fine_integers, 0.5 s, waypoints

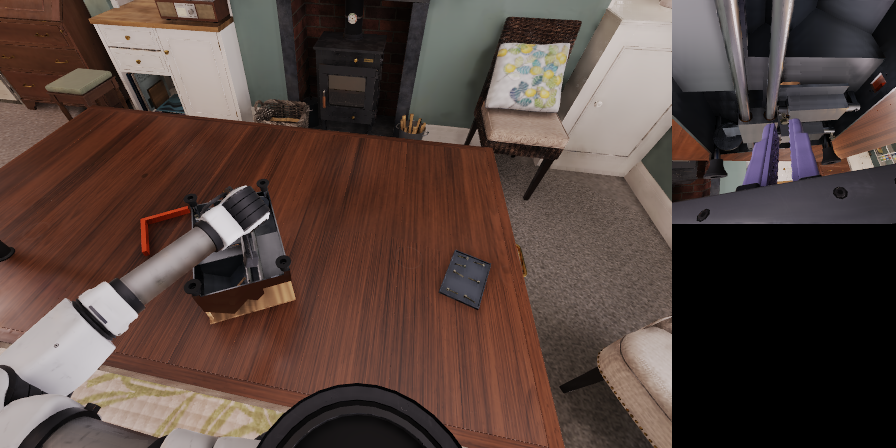R 676 336 142, 44 46 -77, -73 68 -1, 12. Base. Head 11 48. Camera 247 15 685, 66 13 -74, 19 -98 0
67604,33568,14171,-9899,22749,3441,1229,0,0,0,1889,8388

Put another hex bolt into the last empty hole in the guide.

67671,16256,15022,-14231,26708,2093,1229,-2,-7,0,1881,8388
